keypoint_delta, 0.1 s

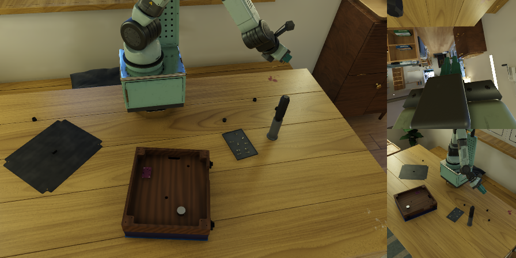R 378 638 979, 68 61 39, -50 0 87, 6. Camera 973, 3 73 68, 100 -5 0

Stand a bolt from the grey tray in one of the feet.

R517537519514464524518464513
